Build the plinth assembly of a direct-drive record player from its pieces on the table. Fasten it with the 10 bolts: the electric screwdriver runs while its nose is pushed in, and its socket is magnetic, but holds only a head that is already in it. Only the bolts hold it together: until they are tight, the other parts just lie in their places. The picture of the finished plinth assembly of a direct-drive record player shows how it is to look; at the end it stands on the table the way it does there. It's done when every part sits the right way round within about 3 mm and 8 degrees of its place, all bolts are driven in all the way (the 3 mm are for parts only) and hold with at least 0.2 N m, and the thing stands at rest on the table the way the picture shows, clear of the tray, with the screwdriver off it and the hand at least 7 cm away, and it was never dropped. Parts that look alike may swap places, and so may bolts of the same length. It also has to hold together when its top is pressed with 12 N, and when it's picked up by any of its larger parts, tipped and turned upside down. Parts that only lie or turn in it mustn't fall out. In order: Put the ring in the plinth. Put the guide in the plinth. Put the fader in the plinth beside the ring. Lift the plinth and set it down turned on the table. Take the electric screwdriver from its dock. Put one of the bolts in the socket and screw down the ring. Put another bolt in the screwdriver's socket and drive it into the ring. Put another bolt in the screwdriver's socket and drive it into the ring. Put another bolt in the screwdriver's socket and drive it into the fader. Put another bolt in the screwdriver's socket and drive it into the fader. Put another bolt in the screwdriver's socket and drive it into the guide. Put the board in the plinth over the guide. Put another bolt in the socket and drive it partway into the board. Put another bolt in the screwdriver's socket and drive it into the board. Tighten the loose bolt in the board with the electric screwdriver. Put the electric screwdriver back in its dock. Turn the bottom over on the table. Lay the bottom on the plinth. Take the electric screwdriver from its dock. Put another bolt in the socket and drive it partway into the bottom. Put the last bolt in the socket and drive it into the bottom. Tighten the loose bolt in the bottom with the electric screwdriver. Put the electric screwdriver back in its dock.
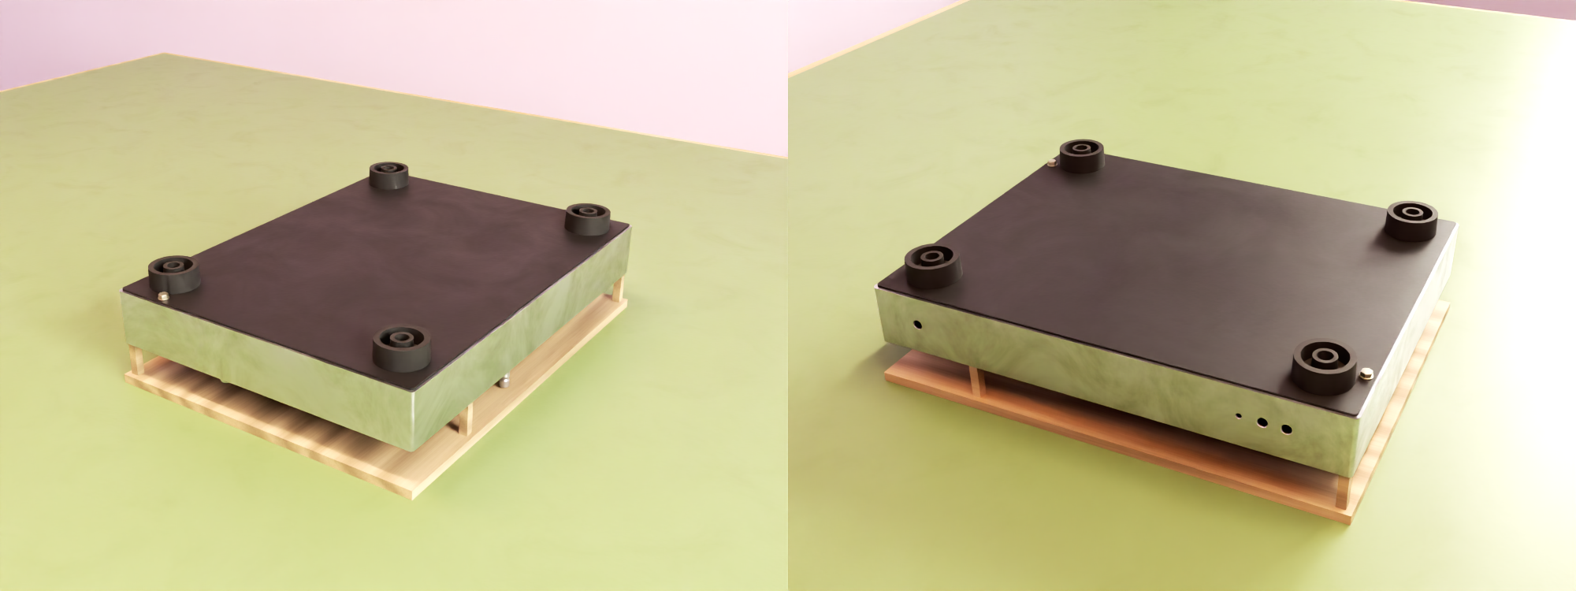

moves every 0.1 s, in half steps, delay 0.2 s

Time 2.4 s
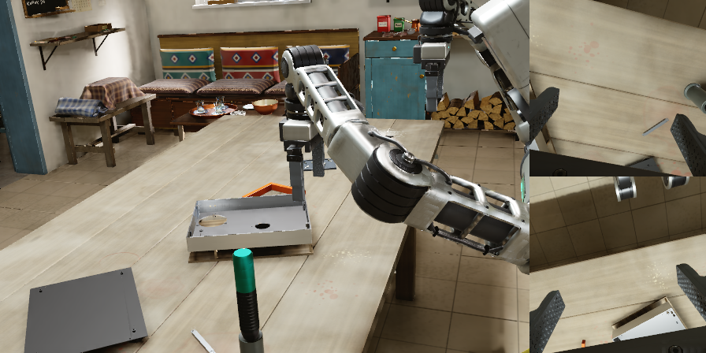C521 R584584557500600500463500407110e632563598 L511603496500600500463500407110e535580436

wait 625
R500496500 L500496500
R500488500e500488500 L500488500e500488500
R500474500e500472500 L500474500e500472500
R500460500e502458501 L500460500e498460499
R500452500e500450500 L500450500e498450499
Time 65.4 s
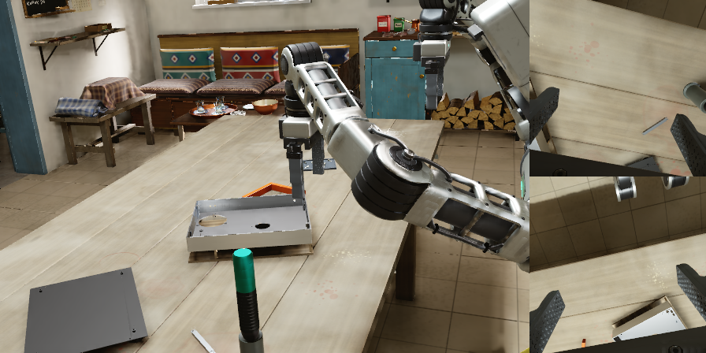C521 R584581557500600500463500407110e632560598 L511600496500600500463500407110e535577436

R500444500e499442502 L500444500e498442499
R500438500e499434502 L500438500e499434497
R500434500e499428506 L500434500e495430497
R500434500e497424510 L500434500e491432496
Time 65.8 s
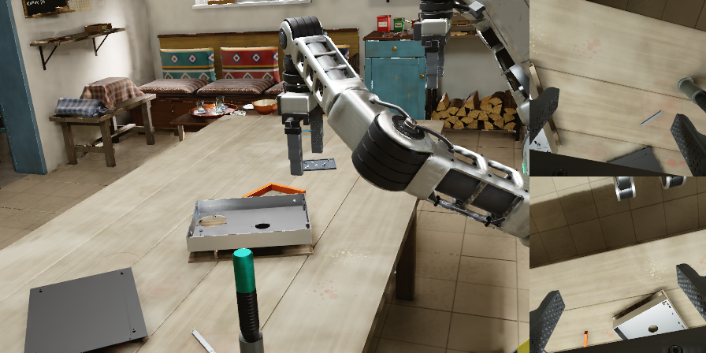C521 R584569557500600500463500407110e632549597 L511588496500600500463500407110e536565437

R500438500e495426515 L500438500e487434494
R500444500e490430522 L499444502e484438492
R502454501e487438527 L499454502e482444491
R502466501e484450528 L500466500e479456488
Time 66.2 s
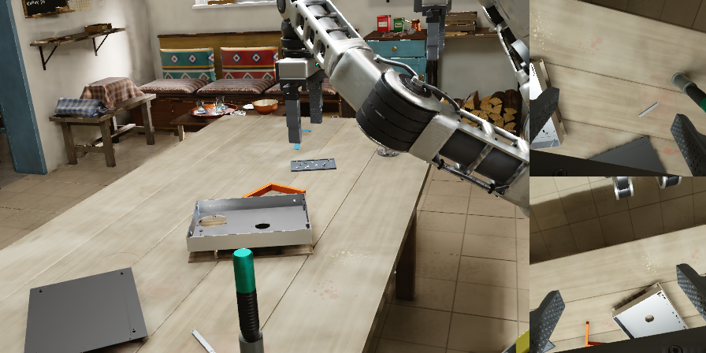C521 R584557557499600499463499407110e634539595 L511576496500600500463500407110e537555437

R500478500e485464526 L500480500e479472488
Re490478522 Le482486491
hold
hold
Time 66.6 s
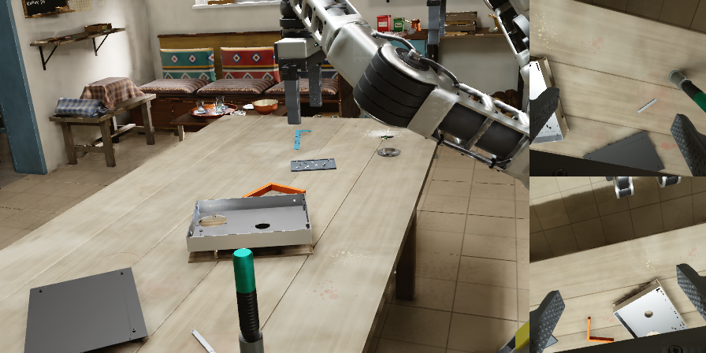C521 R584550557500600500463500407110e633531597 L511569496500600500463500407110e536547437

hold
hold
hold
hold
hold
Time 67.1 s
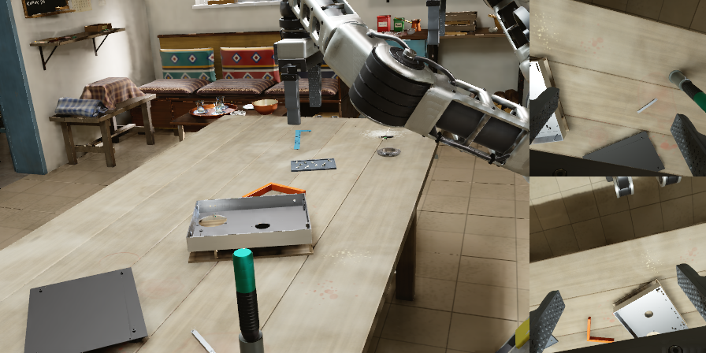C521 R584551557500600500463500407110e632530598 L511569496500600500463500407110e535547436

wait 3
R501500503 L501500503 B499500495
R506500505500502500500 L501500512500502500500 B497500486
R515500510500506500500e518498504 L502500523500506500500 B494500476
R520500514500508500500 L504498533500508500500 B492500467
R523500513500508500500e530500503 L507498537500508500500 B490500458
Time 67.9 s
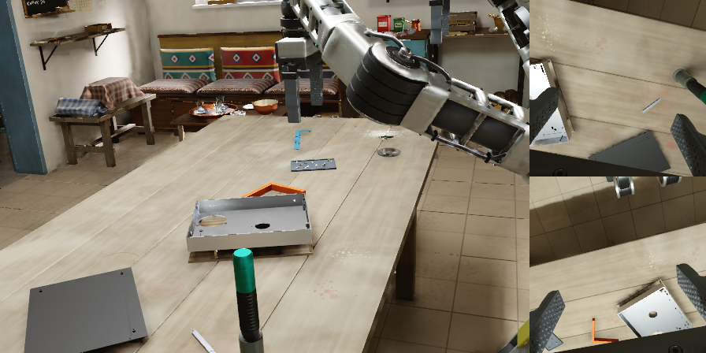C521 R588551558500600500459500409110e635530598 L512569501500600500459500409110e535546439

R523500513500508500500 L507500537500508500500 B488501449
R522498510500508500500e529498499 L510500534500508500500 B487501441
R521498508500508500500 L510500529500508500500 B486501435
R519498507500506500500e525498494 L509500527499506502500 B484501430
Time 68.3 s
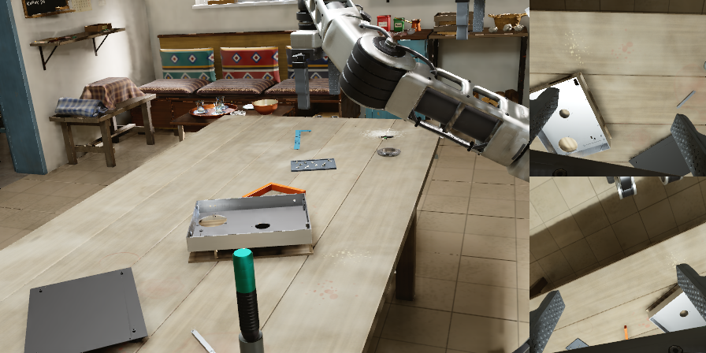C521 R607551564500600500442500419110e658530596 L522569523500600500442500419110e535546456

R517500506500506500500 L509500522502506501500 B483501426
R514500502e519500493 L512498517502504501500 B482501423
R511500501500504500500 L509500513500504500500 B482501421
R509500500 L506500510 B481502420
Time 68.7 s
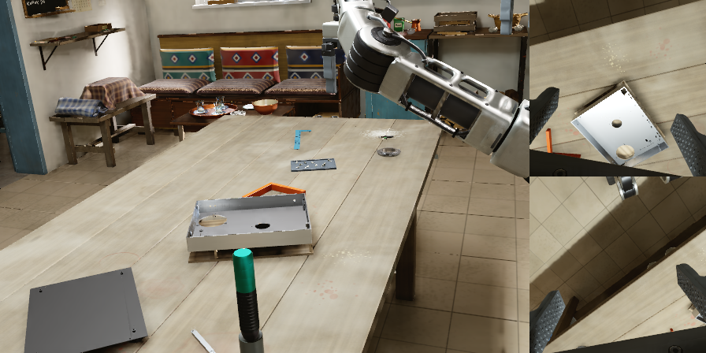C521 R638551565500600500421500439110e700530579 L544569551500600500421500439110e541545485

L505500504 B482502420
R501498498 B482501422
R497498501 L497500496 B483501425
R495500502500498500500 L494500495500498500500 B484501430
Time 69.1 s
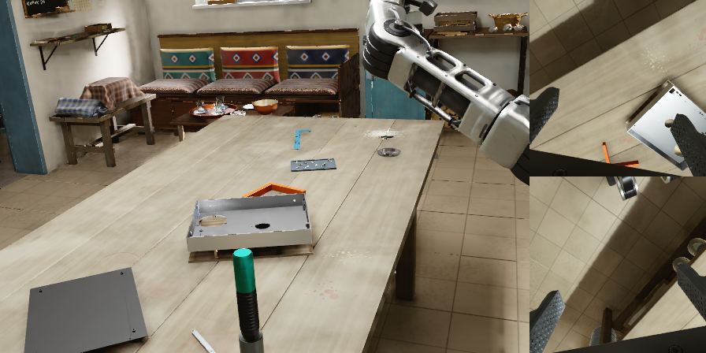C521 R665551558500600500408500461110e728530556 L571569568500600500408500461110e552545505

R488500501 L486500491 B485501435
R485500504501496498500 L483500490500496500500 B487501441
R485500504501494498500e486498515 L481500489500494500500 B488501449
R482500505500494500500 L477500487501494498500 B490500457
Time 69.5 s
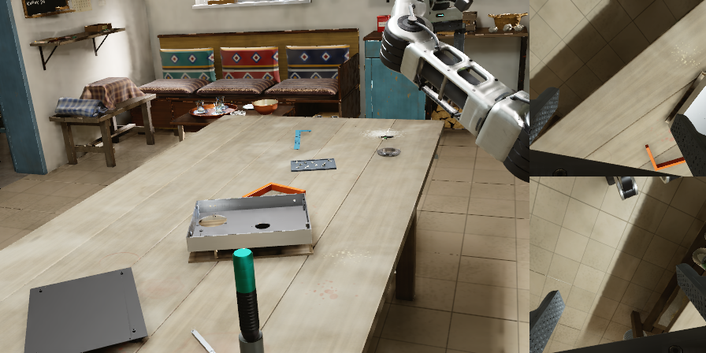C521 R683551548500600500402500479110e744529534 L591569574500600499402500479110e560545517

R479500507500494500500e483502521 L472500484501494498500 B492500466
R478500509500492500500 L470500483500492500500 B495500475
R475500510500492500500e481500522 L468500484500492500500 B497500485
R475500510500492500500 L466500484500492500500 B499500494
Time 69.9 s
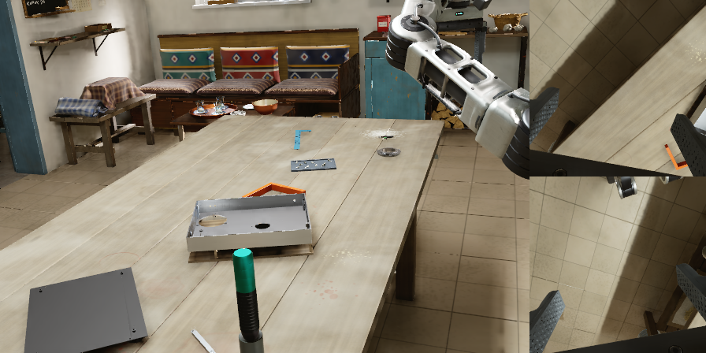C521 R688551543500600500401500484110e748529524 L598569574500600500401500484110e562546521

R478500509500492500500 L469500485500492500500 B505500497
R484500506500494500500 L480500490500494500500 B514500494
R496502505e496504509 L494502499 B523500490
R505502503 L506502505497502501500 B532500486
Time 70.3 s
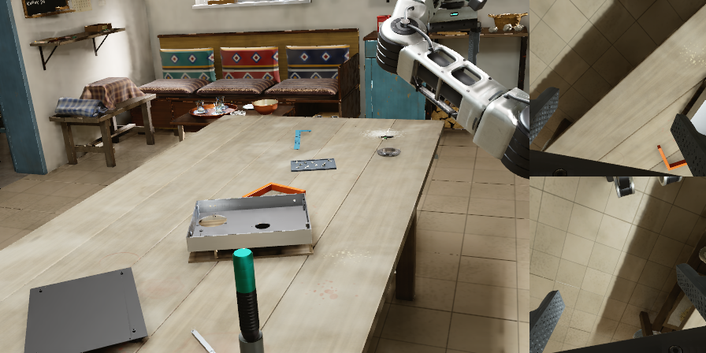C521 R684550546500600500402500481110e746529528 L594569574500600501402500481110e557546521

R507500499500504500500 L510502507 B540499482
R508500497 L512502508500504500500 B548499479
R510500498500504500500 L511502510 B554499477
R507500499 L510500507500502500500 B559499474
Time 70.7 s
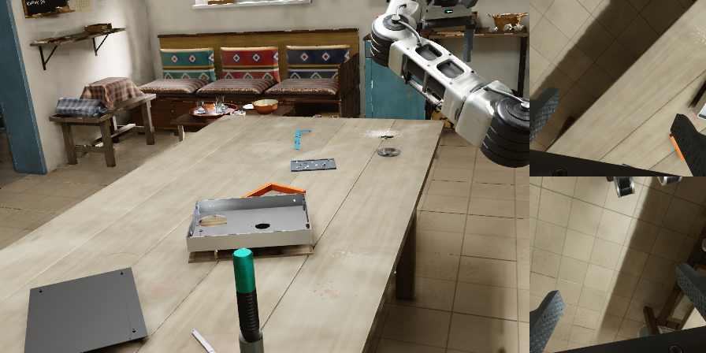C521 R687551560500600500401500487110e746530540 L598569594500600500401500487110e558546544

R505500498e504498491 L509500504500502500500 B563498472
R505500498497502501500 L509500504 B566498471
L507500503500502500500 B568498470
R503502499500502500500 B569498470
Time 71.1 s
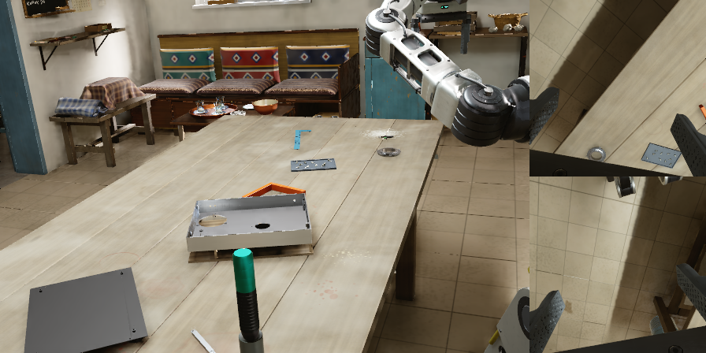C521 R690550580500600501400500495110e748530553 L605569622500600500400500496110e561546569

L502500501 B569498470
L502500501 B567498471
R500498500 L500500500 B563498472
R497498501 L496500498 B559498474
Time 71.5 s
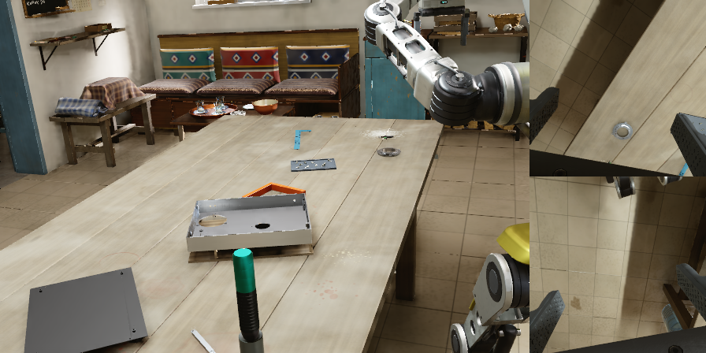C521 R696551606500600500400500506110e751530573 L616569656500600500400500506110e567546607

R497500501500498500500 L495500497 B554499476
R496500503 L493500497500498500500 B548499479
R495500502500498500500 L490500497 B540500482
R495500502500496500500 L489498495500498500500 B532500486
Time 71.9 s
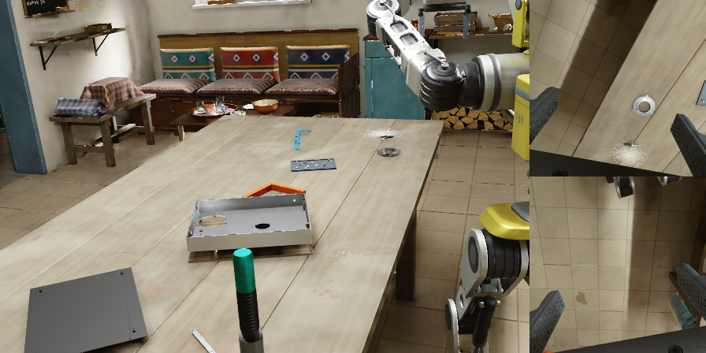C521 R703551630500600500401500514110e756530594 L626570686500600500401500514110e575546646

R494498504 L487498494500498500500 B523500489
R494498504500498500500 L487498494500496500500 B515500493
R494500504500496500500 L487498496
R492500503 L487498496503496499500
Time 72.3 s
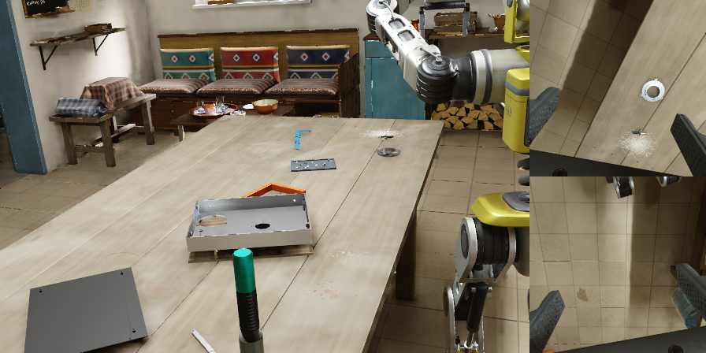C521 R705551640500600499401500515110e757529603 L629570697500600499401500515110e577547659

R492500503503498499500 L488498497
R495500502e499502511 L492500498500498500500
R498500504500498500500
hold
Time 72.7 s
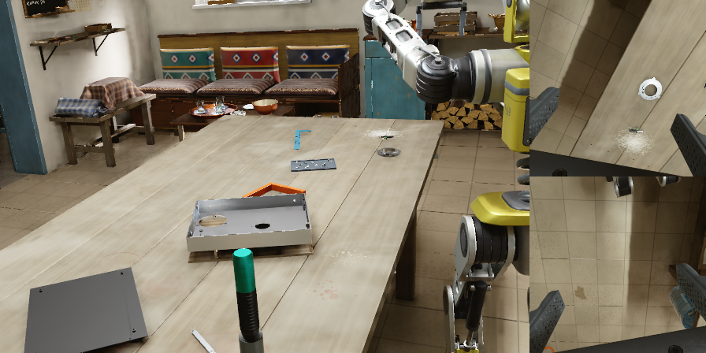C521 R704550640500600501401500513110e756529604 L627569696500600500401500513110e574547658

hold
hold
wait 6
L498500499 B501500503
R496500503500498500500 L492500498500498500500 B504500510
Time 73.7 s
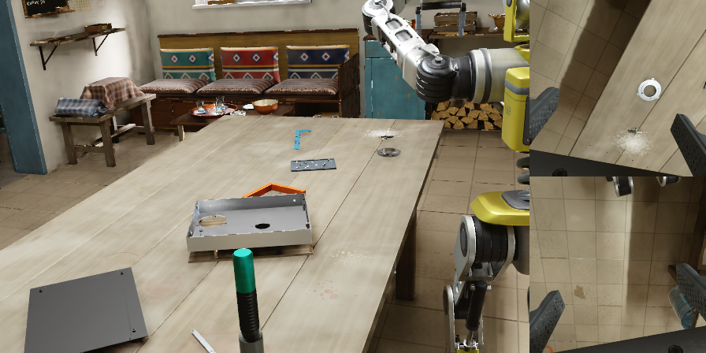C521 R704550641500600500401500512110e756529605 L627569696500600500401500513110e574547658

R489500510500496500500 L481500498500496500500 B508500521
R481500515500492500500 L469502496500492500500e473498487 B513500533
R478500518500490500500 L461502493500490500500 B517501543
R476500517500490500500 L461500488500490500500 B521501552
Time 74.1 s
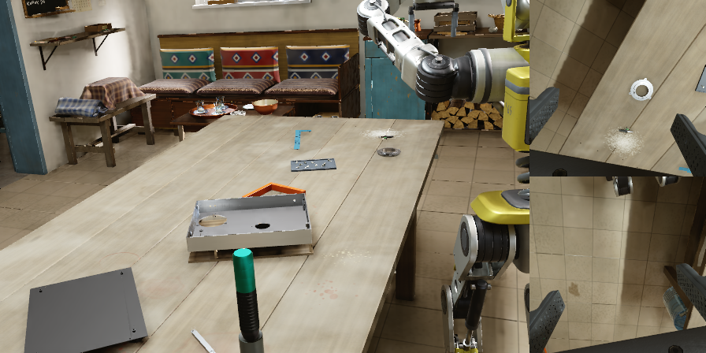C521 R698550648500600500400500503110e753529616 L616569697500600500400500504110e567547655

R476500513500492500500 L464498487498492499500e468498483 B524501560
R480502510500492500500 L468500487498492499500 B527502567
R482502509500494500500 L475502488500494500500 B529502572
R483500507500494500500 L479502488500494500500 B530502576
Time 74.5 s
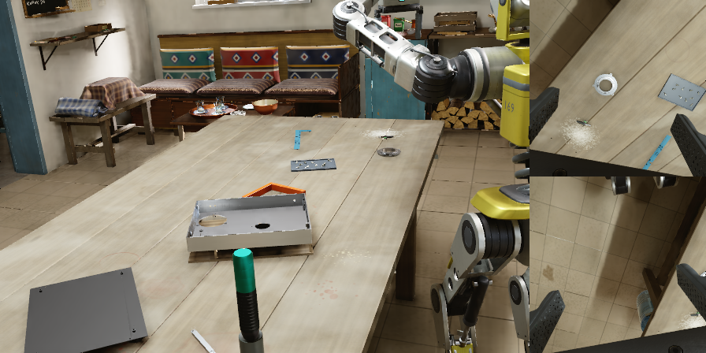C521 R682550666500600500402500482110e744528638 L592569696500600500402500483110e553547648

R488500503500496500500 L486500489 B530502578
R493500501500498500500 L491498491500498500500 B530502578
R496500500 L495498496500498500500e499494493 B530502577
R500500500 L500500500 B529502574
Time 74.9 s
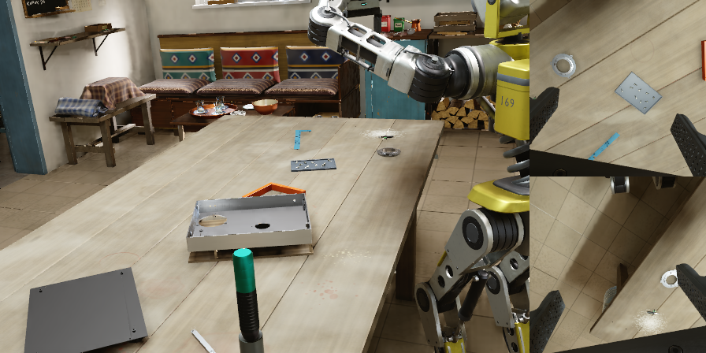C521 R657551685500600500410500457110e724527673 L563569690500600500410500457110e535547634

R505500498 L505500504500502500500 B527502568
R510498498500502500500 L508500511500504500500 B525502562
R513500500500506500500 L512500517500506500500 B522501555
R517500502500506500500 L515500520500506500500 B518501546
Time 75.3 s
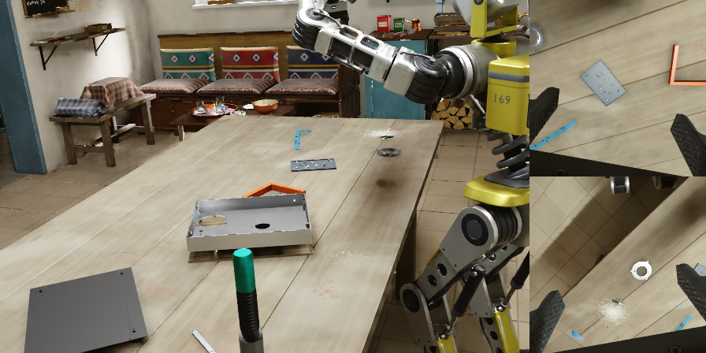C521 R634551696500600500421500438110e701527700 L540569681500600500421500439110e525547619

R523500502500508500500 L517498524499506502500 B514501535
R526498501502508501500 L519498529499508502500 B509500525
R527500504500508500500 L521500535500510500500e511504537 B505500514
R529500505500510500500 L521500535500510500500
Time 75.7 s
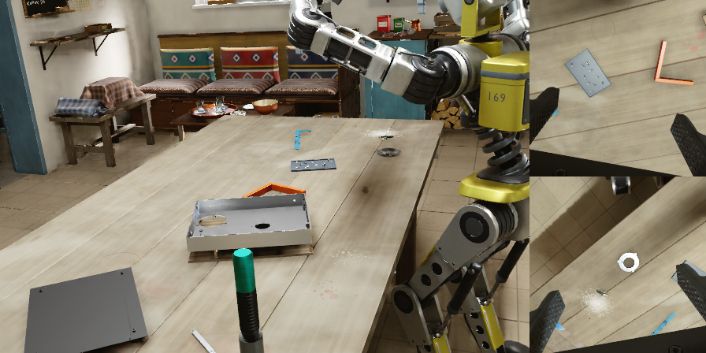C521 R622551702500600500426500432110e685528716 L530569679500600500426500433110e523546614

R527500504500510500500e527504495 L518500531500508500500
R521500501500506500500 L516500523500506500500
L510500511
R502500501500502500500 L503500504
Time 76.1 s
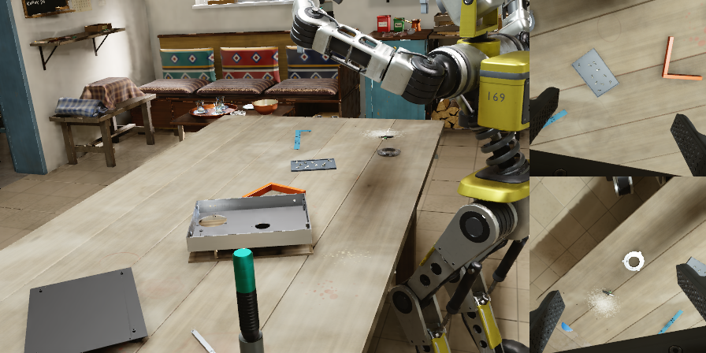C521 R627551703500600500423500436110e688529716 L533569684500600500423500436110e524546620

R500500500 L499500502
hold
hold
hold
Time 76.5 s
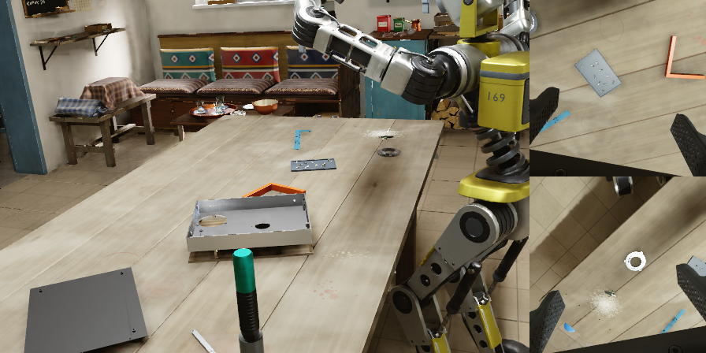C521 R627550703500600500422500437110e689530716 L534569686500600500422500437110e525546621

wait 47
R498504504500504500494 L505506503
R495512515500512500500 L515520510500498500500e502496501
R490520526500522500487 L528540520500496500492e505490503
R485528535500532500500 L541558531500492500500e509492509
R481532540500536500491 L552570536500490500494
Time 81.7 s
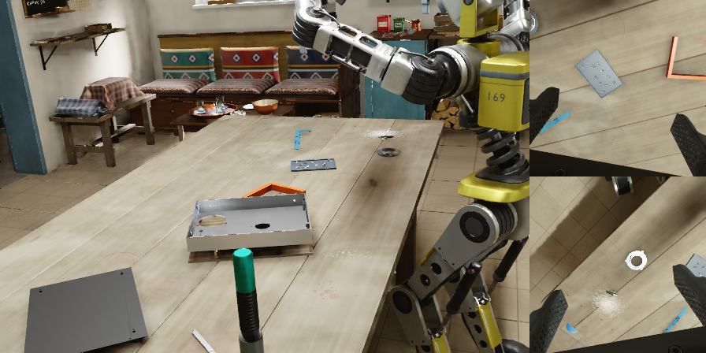C521 R627552705500600500419500442095e689530717 L536572687500600500423500436110e526545622

R479534543500538500500 L555574538500490500500
R480536541500538500491 L557576539500492500494
R481538540500538500500 L556576536501492498500
R481540540502538501491 L554574535501490498495e515520538
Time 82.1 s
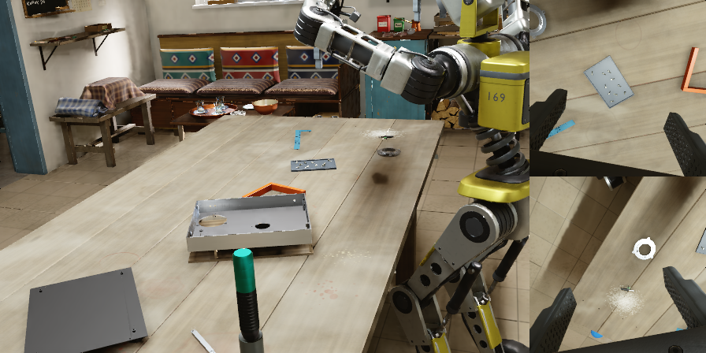C521 R623559713500600500406500466077e688533719 L547588695500600499428499431090e528548628

R483544541502538501500 L556574536500490500500
R485546541500538500491e497508507 L558574537502490501496
R482546542499538502500 L555576538502492501500
R480548541502538501492 L553576537500492500496
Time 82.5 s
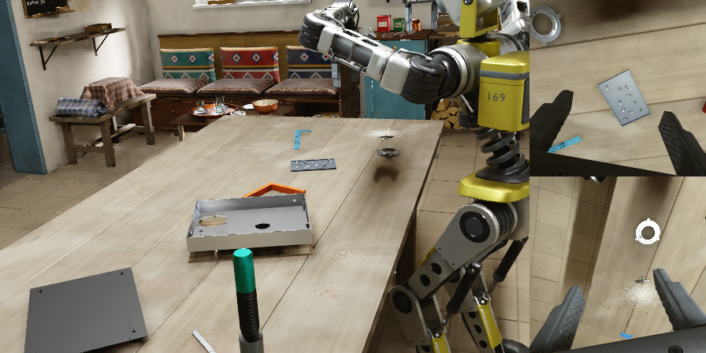C521 R619569722500600500400500495059e687535721 L560604702500600499433499426081e532553638

R481554540500538500500 L554574539501490498500
R481556540500538500492 L554572539501490498500
R483560541502538501500 L553572537502492501500
R485562541502538501493e489514510 L554574535502492501500
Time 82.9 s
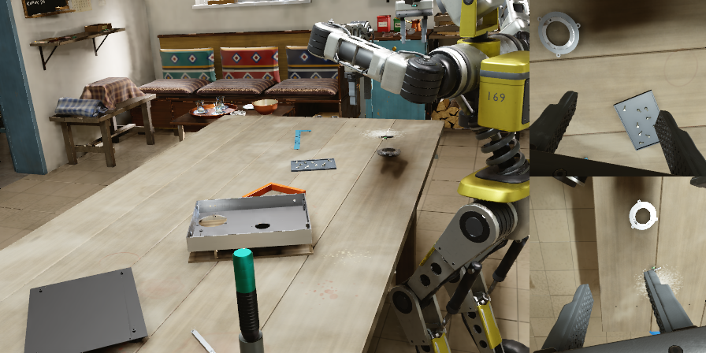C521 R615580731500600500403500524043e684538724 L572621711500600499438500421077e540561648

R483562541499538502500 L555574533500490500500
R481564540499538502495 L556572536500490500497
R480564541500538500500 L555572538502490501507
R479566543502536501496 L553570537503492499500
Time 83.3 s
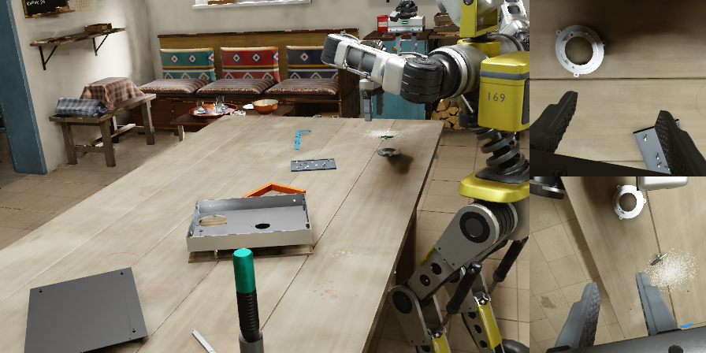C521 R611593740500600500414500551031e681542727 L584637718500600499444499417077e551571658

R479568543502536501500e472518511 L546564533503494499500
R484570543500538500500 L535552524502494501500
R484570543500538500500 L516534512
R482574542502538501500e472542517 L503520504
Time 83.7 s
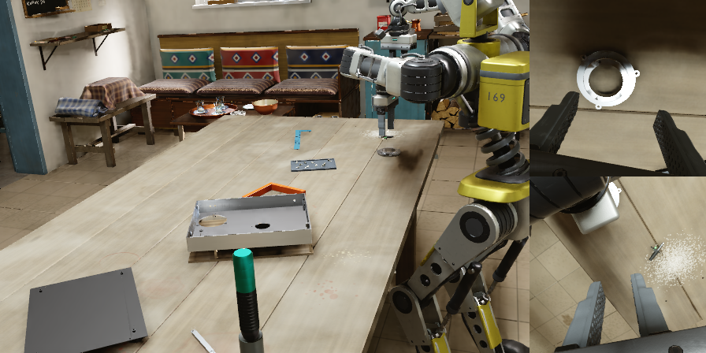C521 R607608749500600500432500573027e674547730 L594651726500600500449500414074e563581664

R482578542502538501500
R482582542500538500495
R481586544500538500500
R479588543502538501500
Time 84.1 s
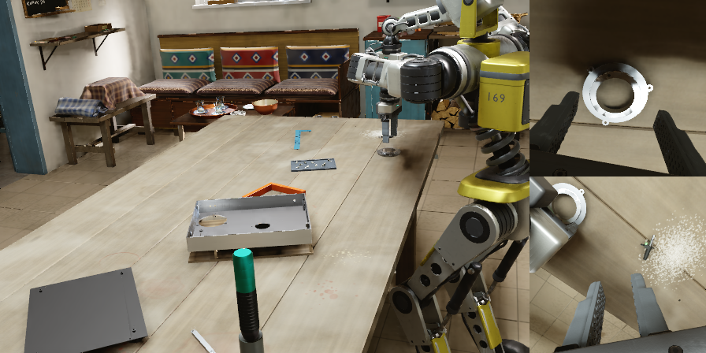C521 R603623757500600500452500588027e669554732 L596655726500600500450500414074e564583664

R480586541502538501500
R484582539502536501500
R485576535502532501500
R486562529501526503500
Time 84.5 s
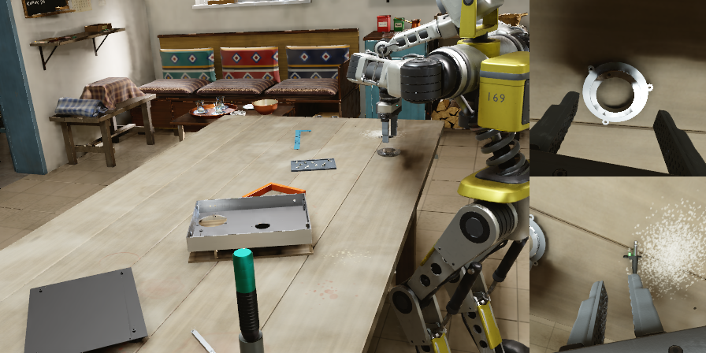C521 R599641766501600500480500598022e659565734 L596655726500600500450500414074e564582664

R489540519501518503500
R495520511500510500500
R498508504 L500500500
hold
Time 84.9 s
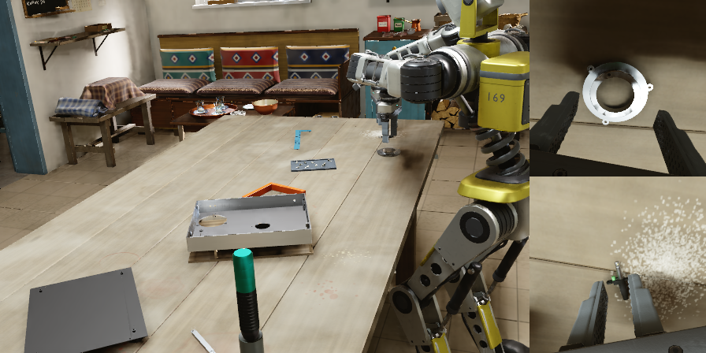C521 R596655773500600500500500600022e651576734 L596655726500600500450500414074e564582664

hold
hold
hold
hold
hold
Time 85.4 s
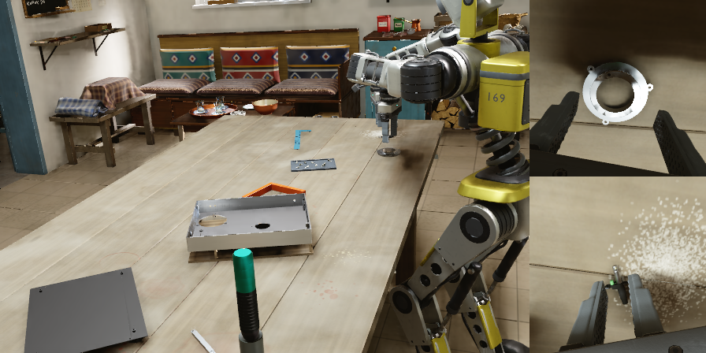C521 R596656773500600500501500600022e651576733 L596655726500600500450500414074e564582664

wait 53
L498510504
L497524505
L497534507
L497538505
L498534504
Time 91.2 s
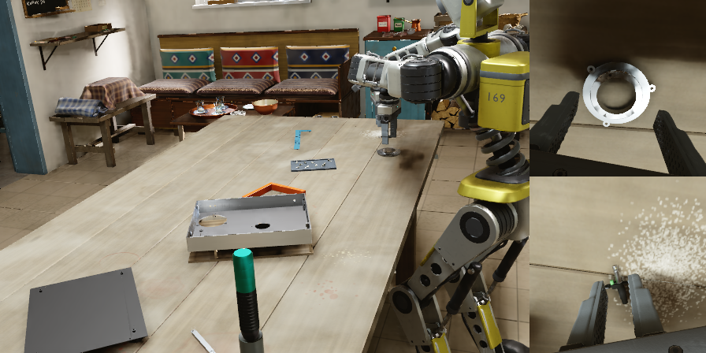C521 R596656773500600500501500600022e651576733 L595658727500600500450500414074e566586664

L499528502
L500518500
L500510500
L500504500
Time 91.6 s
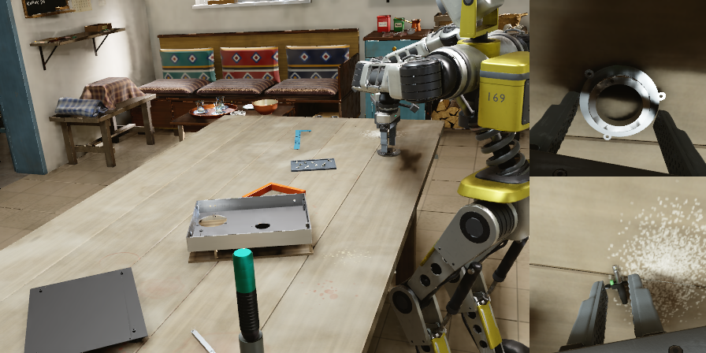C521 R596656773500600500501500600022e651576734 L595665728500600500450500414074e568589664

L500504500
L500504500
L500502500
hold
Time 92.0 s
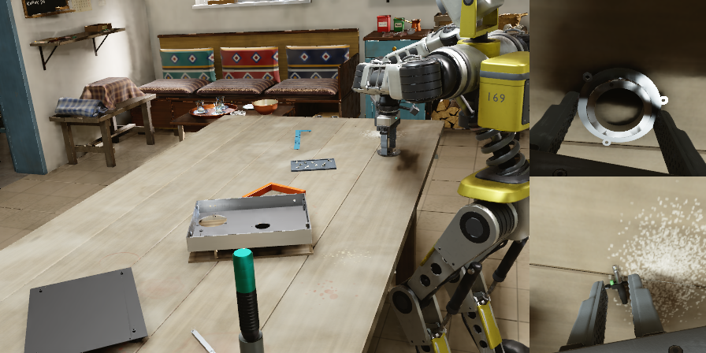C521 R596656773500600500501500600022e651576733 L595666728500600500450500414074e568590664

L501500498498500499460
L500500500498500499460
L502502501500500500460
L502502501501500498490
L502502501501500498490
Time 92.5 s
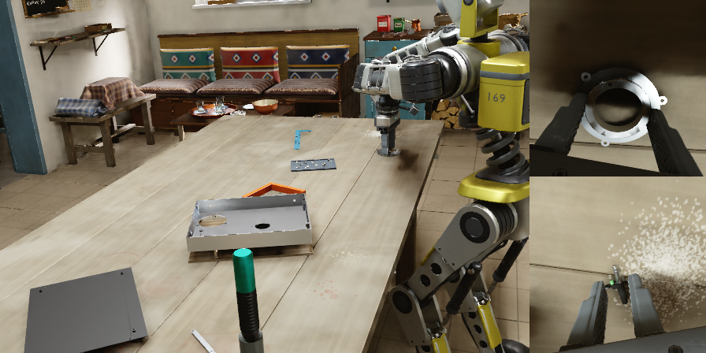C521 R596656773500600500501500600022e651576733 L595666728500600499450499414060e569590664

L502502501500500500490
hold
hold
hold
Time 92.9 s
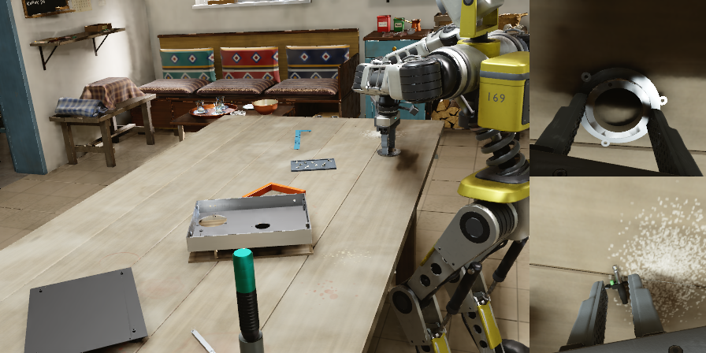C521 R596656773500600500501500600022e651576733 L595666728500600500450500414060e569590664

hold
hold
hold
hold
hold
hold
hold
hold
hold
hold
hold
hold
hold
hold
hold
hold
L500502500
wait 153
L500496500
L500478500
L495460497500496500500
L475454488500486500500
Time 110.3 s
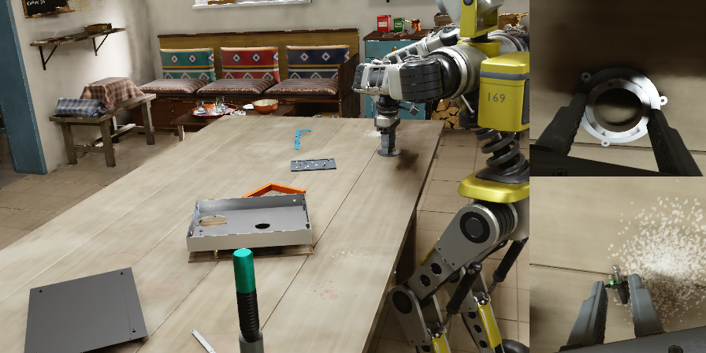C521 R596656773500600500501500600022e651576733 L595666728500600500450500414060e568590664

L453458477500476500500
L436470471500470500500
L427482467499466502500e433468472
L427488463497462501500
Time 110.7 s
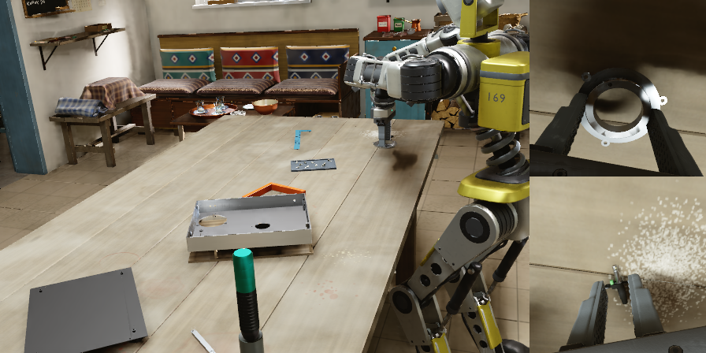C521 R596656773500600500501500600022e651576734 L588657725500600500461500408060e556582661

L430486462498462499500
L429486463500462500500
L427488467499462502500
L426488464499464502500
